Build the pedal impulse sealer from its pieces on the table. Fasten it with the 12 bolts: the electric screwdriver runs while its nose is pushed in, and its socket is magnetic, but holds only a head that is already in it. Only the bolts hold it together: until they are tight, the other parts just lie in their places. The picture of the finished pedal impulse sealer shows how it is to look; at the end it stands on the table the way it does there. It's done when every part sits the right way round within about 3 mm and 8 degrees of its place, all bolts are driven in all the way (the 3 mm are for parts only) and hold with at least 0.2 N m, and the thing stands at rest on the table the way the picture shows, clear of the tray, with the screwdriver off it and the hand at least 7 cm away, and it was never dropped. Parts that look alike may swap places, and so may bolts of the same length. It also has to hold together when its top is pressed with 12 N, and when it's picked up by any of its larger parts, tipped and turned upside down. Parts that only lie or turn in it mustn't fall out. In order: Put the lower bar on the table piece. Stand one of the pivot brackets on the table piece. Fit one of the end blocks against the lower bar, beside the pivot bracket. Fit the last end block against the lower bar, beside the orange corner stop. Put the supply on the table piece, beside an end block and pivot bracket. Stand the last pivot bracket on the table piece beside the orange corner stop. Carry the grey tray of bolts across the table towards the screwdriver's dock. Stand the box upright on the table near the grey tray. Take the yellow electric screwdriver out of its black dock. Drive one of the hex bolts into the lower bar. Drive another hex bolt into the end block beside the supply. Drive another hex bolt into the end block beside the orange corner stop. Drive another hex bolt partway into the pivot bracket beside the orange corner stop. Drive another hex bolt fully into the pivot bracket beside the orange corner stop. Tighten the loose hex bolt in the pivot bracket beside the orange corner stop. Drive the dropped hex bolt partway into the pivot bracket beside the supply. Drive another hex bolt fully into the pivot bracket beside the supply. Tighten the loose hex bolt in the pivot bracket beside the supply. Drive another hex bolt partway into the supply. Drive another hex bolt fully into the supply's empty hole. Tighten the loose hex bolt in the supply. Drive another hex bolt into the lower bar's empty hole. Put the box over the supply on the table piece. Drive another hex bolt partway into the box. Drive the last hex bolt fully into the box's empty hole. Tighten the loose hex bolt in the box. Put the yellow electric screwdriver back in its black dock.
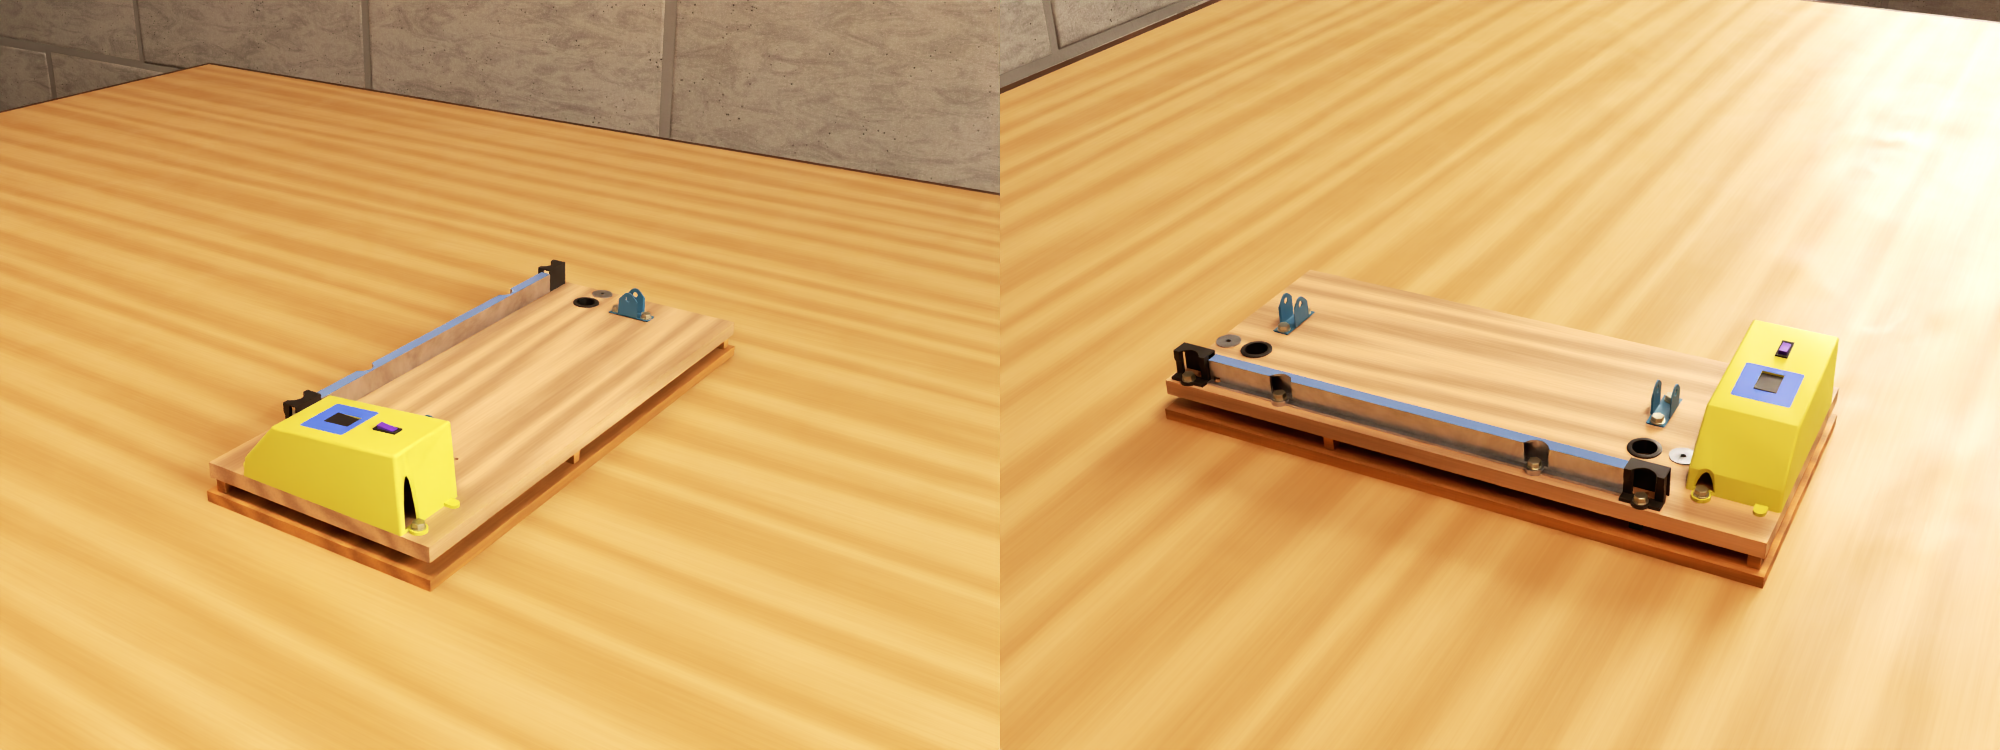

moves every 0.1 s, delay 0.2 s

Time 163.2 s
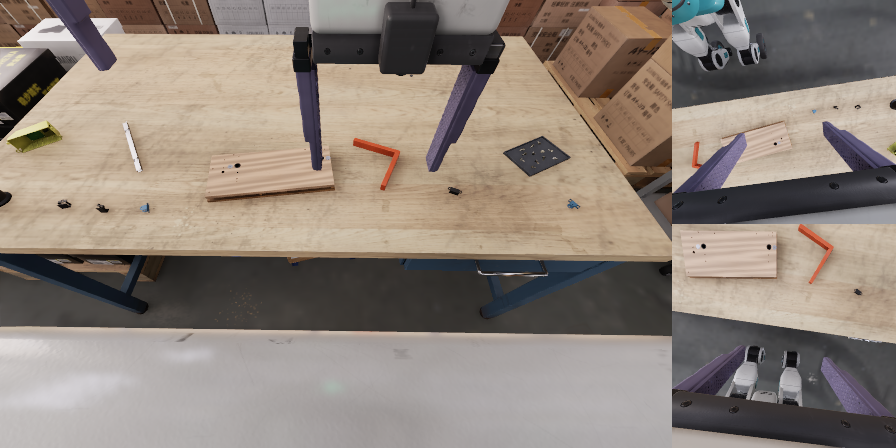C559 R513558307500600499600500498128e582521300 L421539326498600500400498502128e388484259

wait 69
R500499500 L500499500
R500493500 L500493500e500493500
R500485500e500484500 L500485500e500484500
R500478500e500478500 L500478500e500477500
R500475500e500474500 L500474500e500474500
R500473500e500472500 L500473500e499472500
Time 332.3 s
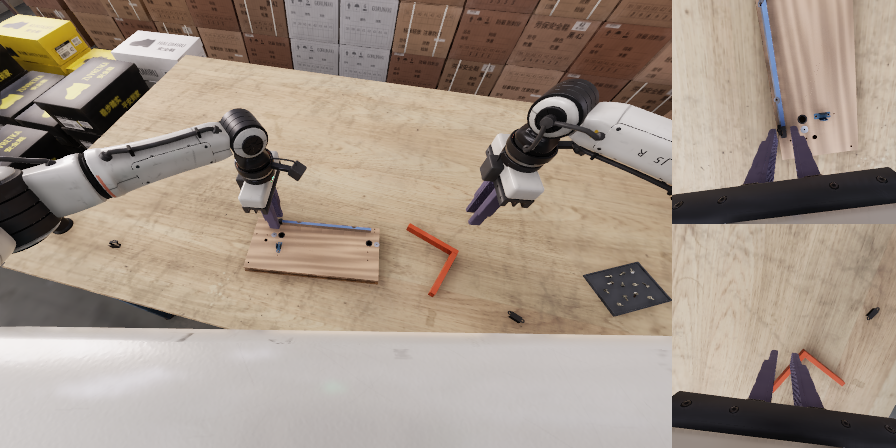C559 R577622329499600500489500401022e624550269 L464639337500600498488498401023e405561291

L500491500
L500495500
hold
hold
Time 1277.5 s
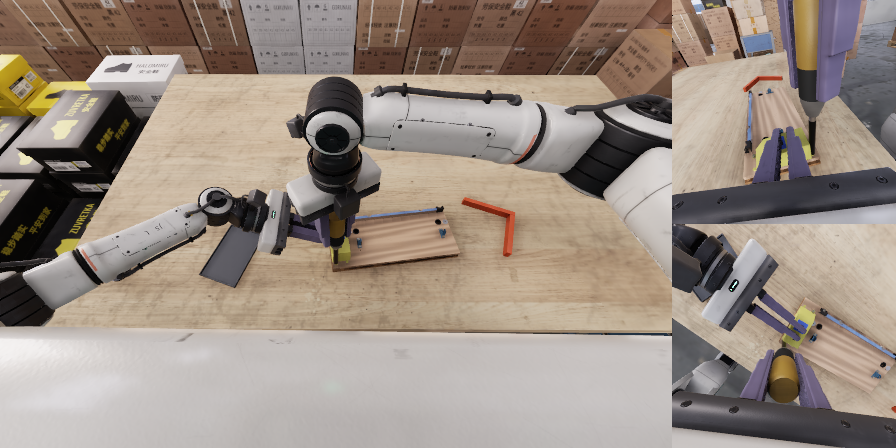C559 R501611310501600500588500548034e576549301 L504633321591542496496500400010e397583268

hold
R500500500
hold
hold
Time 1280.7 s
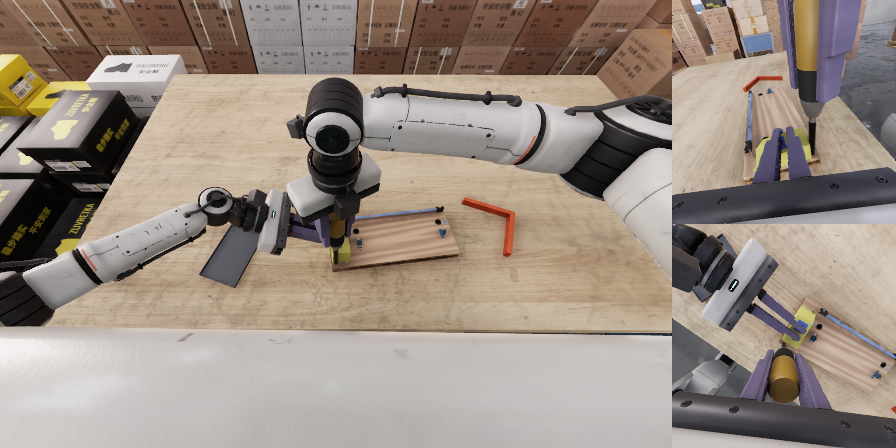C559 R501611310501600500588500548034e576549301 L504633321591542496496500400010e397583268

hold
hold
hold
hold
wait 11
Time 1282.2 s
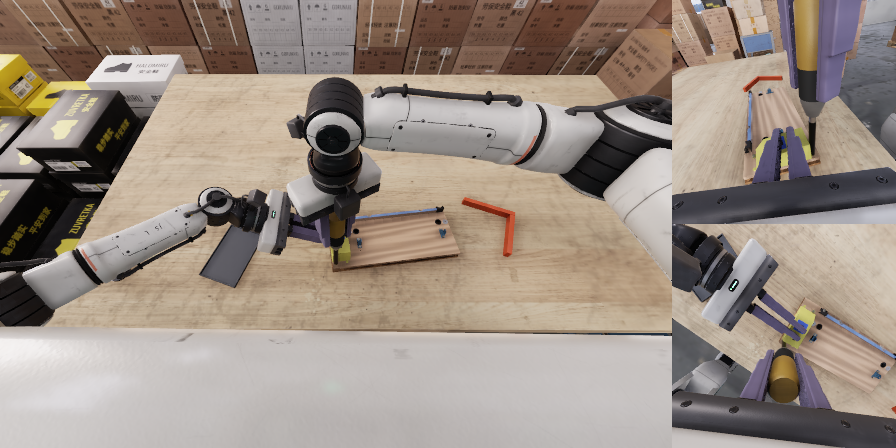C559 R501611310500600500588500548034e576549301 L504633321591542496496500400010e397583268

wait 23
R500499500
R500497500
R500494500
R500489500
R500484500
R500482501
R500480500e500487503
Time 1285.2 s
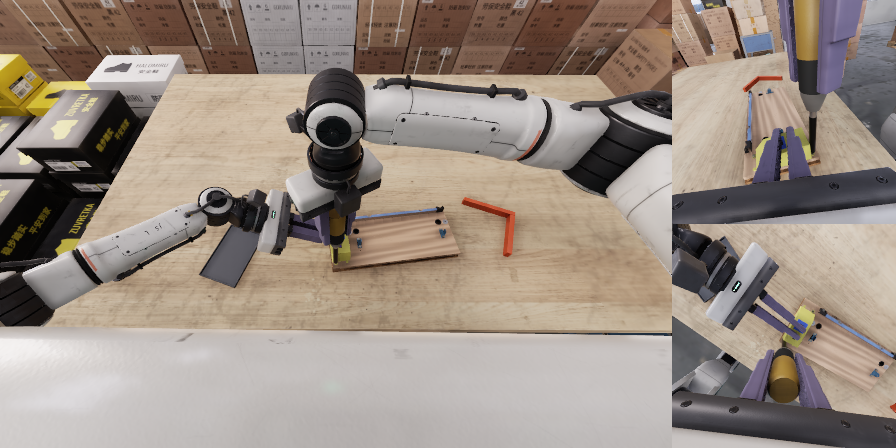C559 R501608310500600499588500548034e576548301 L504633321591542496496500400010e397583268

R500482500
R500485500 L500503500
R500488500 L500501500
R500490501 L500498500
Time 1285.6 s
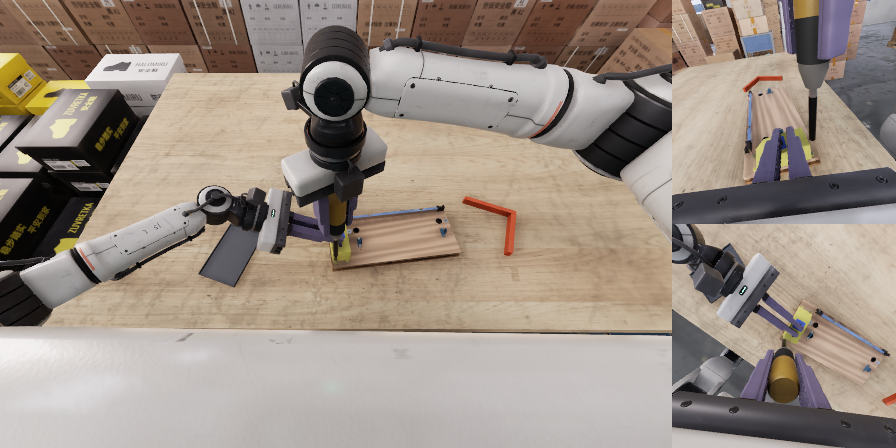C559 R501599310500600500588500548034e576542302 L504632321591542496496500400010e396582268

R500492501 L500496500
L500495500
R500498499 L500496500
hold
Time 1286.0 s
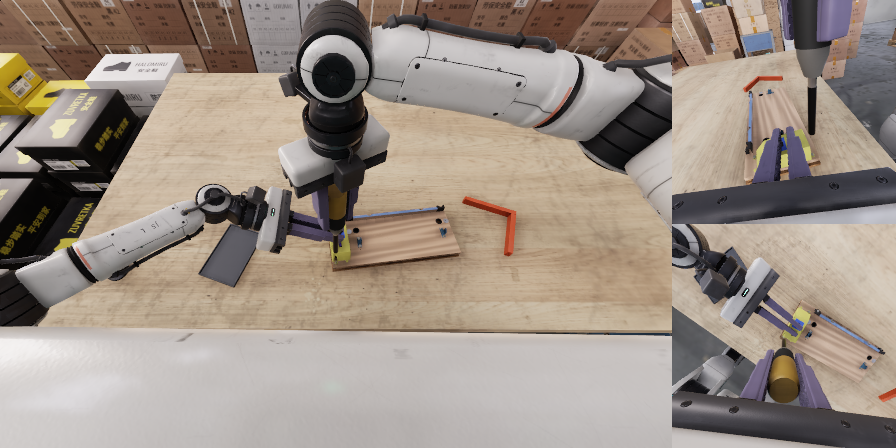C559 R501595310500600499588500548034e575540302 L504630321590543496496500400010e396582268

hold
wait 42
R500497500 L499499499
R500493500 L498496499
R500485500 L497491500
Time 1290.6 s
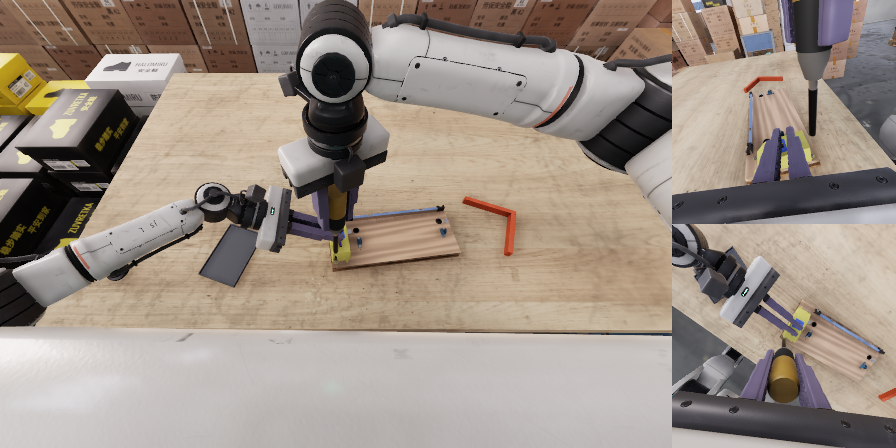C559 R501595310500600499588500548034e575540302 L504630321590543496496500400010e395581268

R500477500e499485501 L495485501
R500472500e500474501 L494481500
R500471500e500472501 L494481500
R500475500 L495485500
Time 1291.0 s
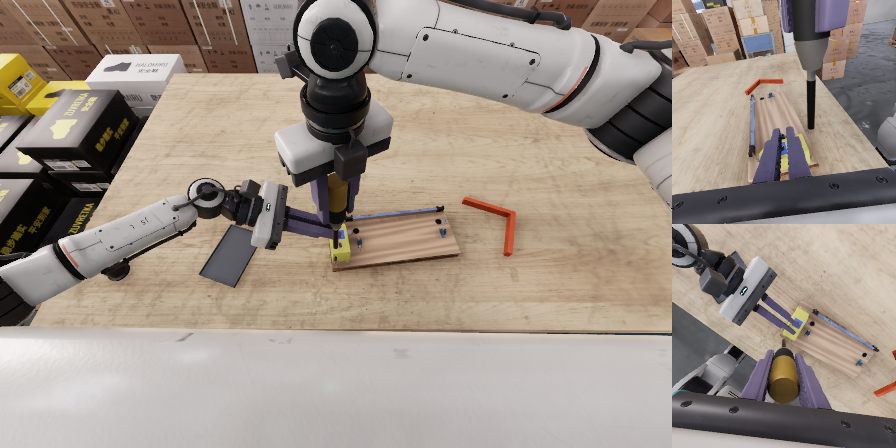C559 R501588310500600499588500548034e575538302 L502626321590543496496500400010e393580268

R499481500e499484499 L497489500
R499489500 L498494500
R500495500
hold
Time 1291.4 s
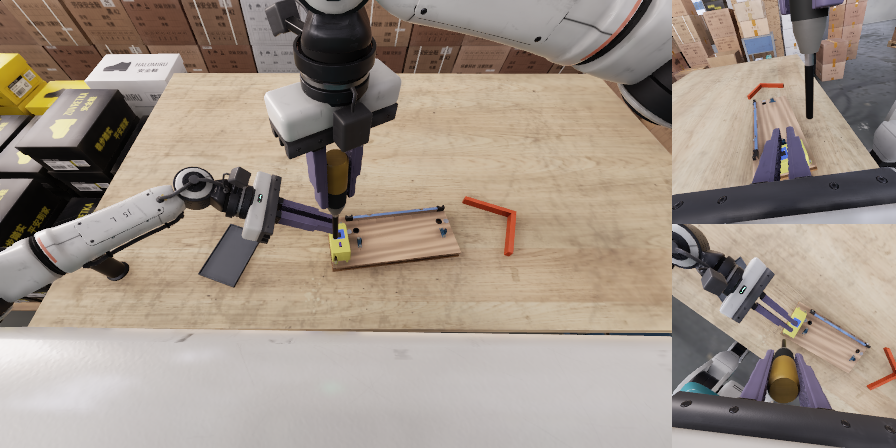C559 R501577310500600500588500548034e575526303 L500618321590543496496500400010e390575268

hold
R500499500
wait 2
R499499500 L499500500 B500500505
R496499500500499500500 L496500500500499500500 B500500513
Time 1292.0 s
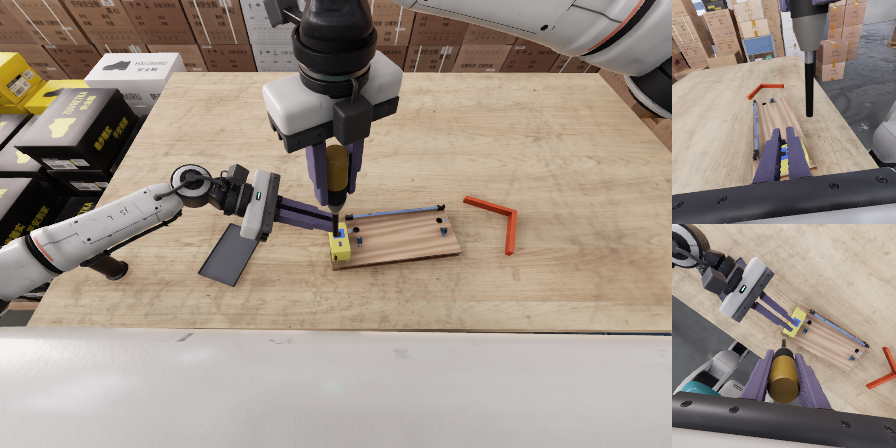C559 R501576310500600499588500548034e575525302 L500618321590543496496500400010e390575268

R492499500500497500500 L491500500500497500500 B500500521
R489499499500497500500 L488500499500496500500 B500500529
R488499499500497500500 L487500499500497500500 B501500536
R488499499501496500500 L487500499500497500500 B501500544
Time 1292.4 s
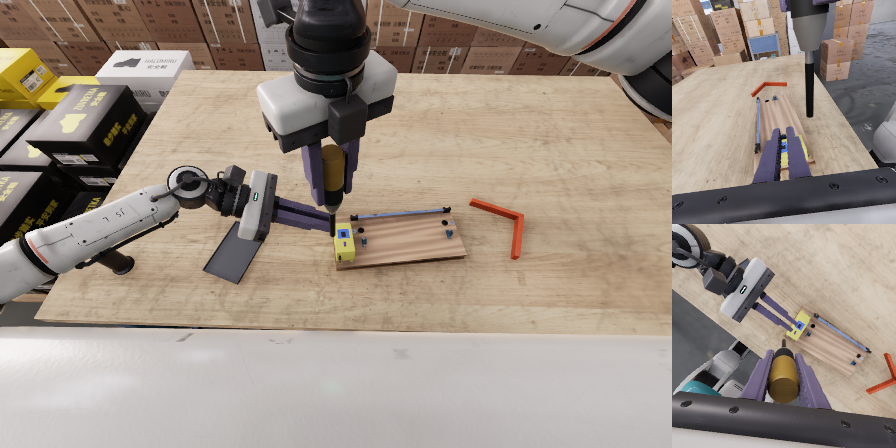C559 R499576310500600499587500550034e573525303 L498618321590543498498500400010e388575267

R489499500501496500500 L488500500500497500500 B501500551
R490499499500497500500 L488499499500497500500 B500500557
R491499499500497500500 L489499498500497499500 B500500562
R491499498 L490500498500497499500 B501500567
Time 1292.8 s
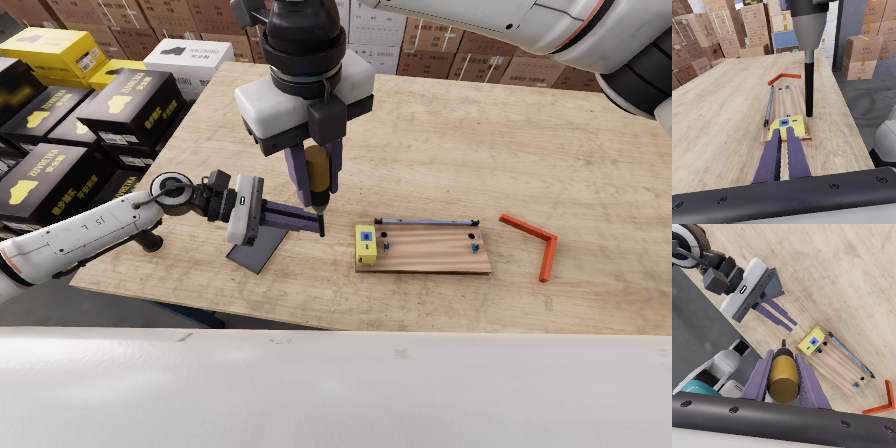C559 R494576309500600500584500554034e568525303 L492618321590544503503500400010e384573262

R492499498500498501500 L492500499500498500500 B501500571
R493499499500498501500 L493500500500498500500 B501500575
R494499499500498500500 L494500499500498500500 B501500578
R495499499 L494500499 B501500579
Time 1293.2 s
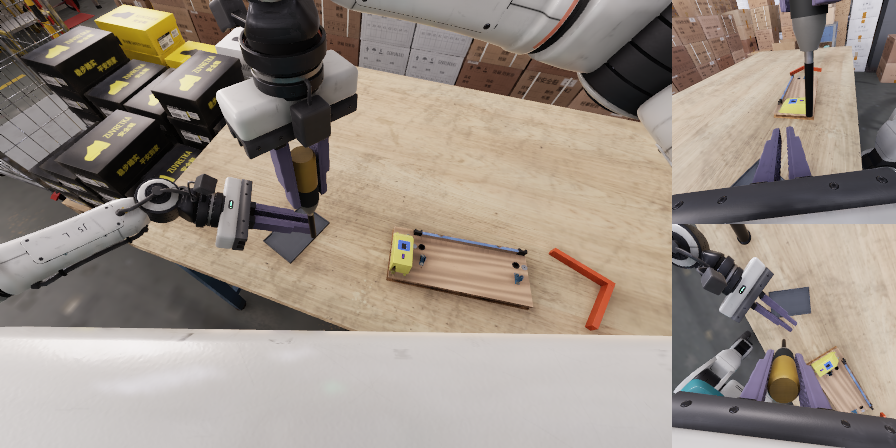C559 R491576309500600500582500557034e564525303 L488618320590543506507500400010e381571259

R496499499500499500500 L496500499500499500500 B501500580
L498500499 B501500580
R499499500 B501500580
R500499500 B501500578
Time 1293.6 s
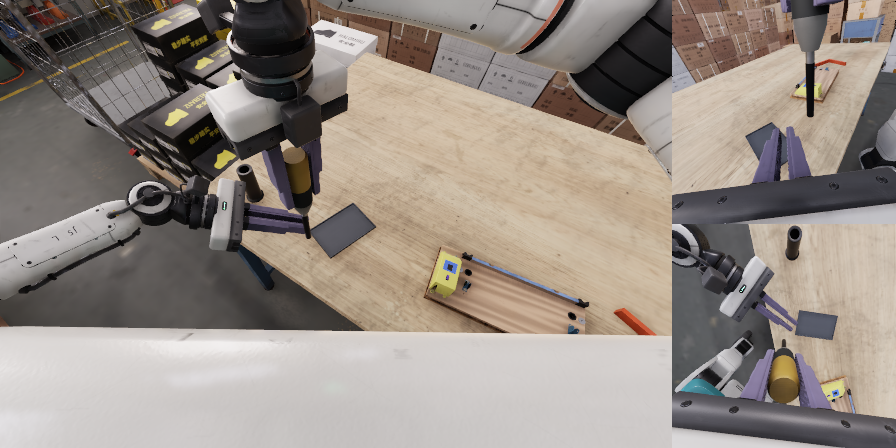C559 R488577309500600499581500559034e562525303 L485617320590543509510500400010e379570257

R501499500 L502500500 B501500575
R503499500 L504500500500501500500 B501500572
R505499500500501500500 L505500500 B501500568
R506499501500502500500 L506500501500502500500 B500500563
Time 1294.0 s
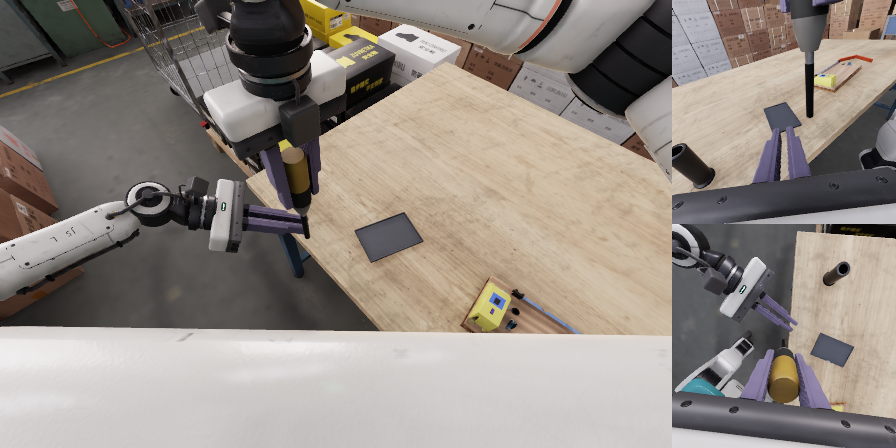C559 R488577309500600499580500559034e562525303 L486617320590543509510500400010e379570257

R506499501500502500500 L507500501500502500500 B500500557
R507499500500502500500 L508500501500502500500 B501500551
R509499500500503500500 L510500501500502500500 B501500545
R510499501500503500500 L511500501500503500500 B500500538
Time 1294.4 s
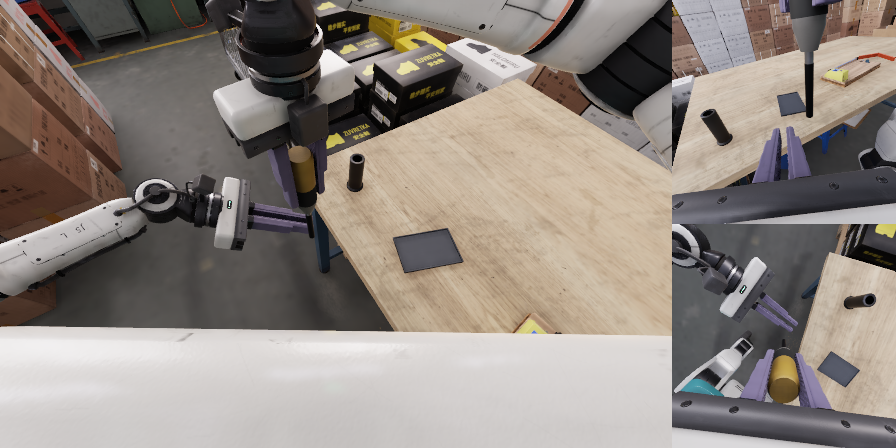C559 R490577309500600499582500558034e564525303 L488618320590543506507500400010e381571259

R510499501500503500500 L511500501500503500500 B500500530
R511499500500503500500 L512499501500503500500 B501500522
R512499501500503500500 L513500501500504500500 B501500514
R512499501500504500500 L513500500500504500500
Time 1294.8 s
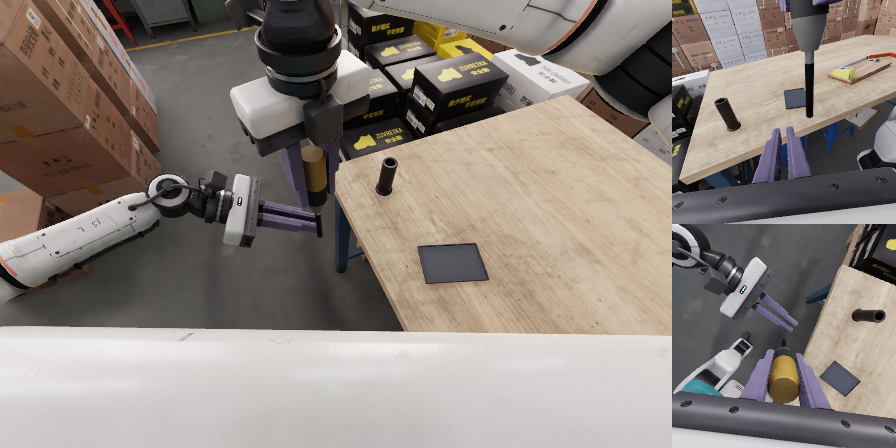C559 R495577310500600500584500554034e568525303 L493618321590543503503500400010e384573262

R511499500500504500500 L512500500500503500500
R509499500 L510500500500502500500
R505499500500501500500 L506500500
L502500500500501501500
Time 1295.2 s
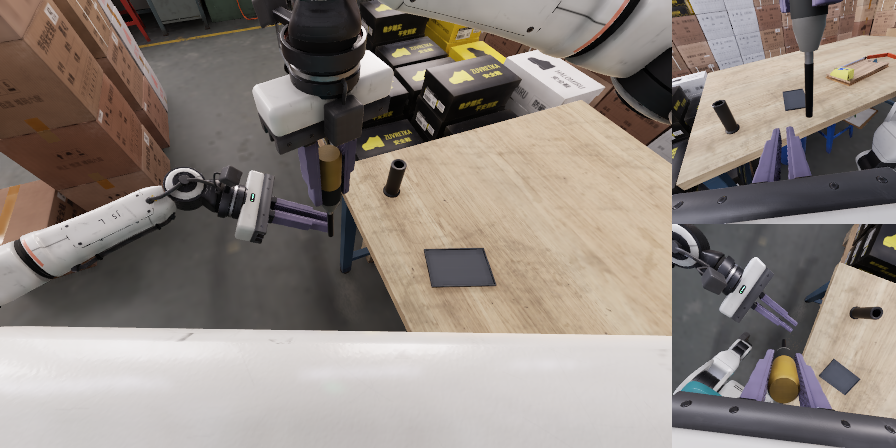C559 R500577310500600500587500549034e573526303 L498618321590543498498500400010e388575267

R501499499 L501500500
L501500500500500500500
hold
hold
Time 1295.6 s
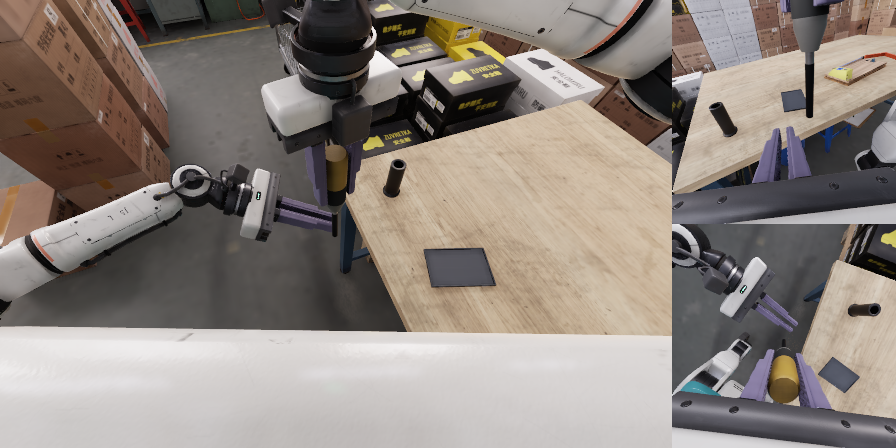C559 R501577310500600500588500548034e574526302 L500618321590544496496500400010e390575268

hold
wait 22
R501497500
R501494501e502492499
R505492508500501500500e505485497
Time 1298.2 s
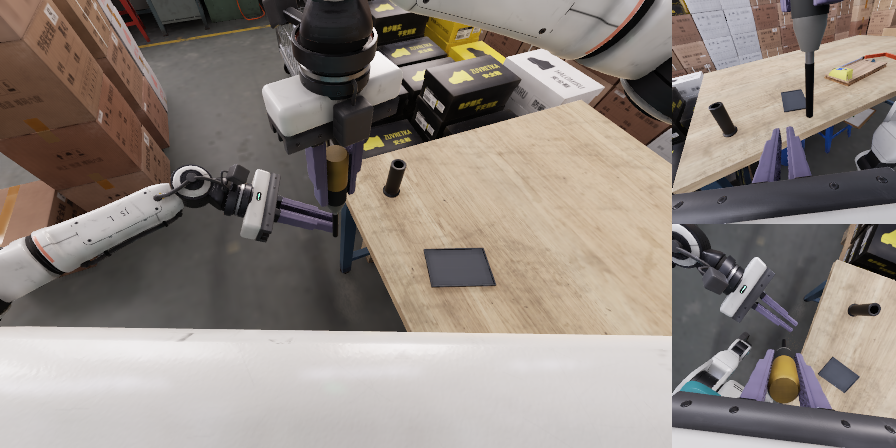C559 R501577310500600500588500548034e574526302 L500618321590543496496500400010e390575268

R511491517
R518493527500502500500
R524497536500503500500e515498497
R527501540500503500500
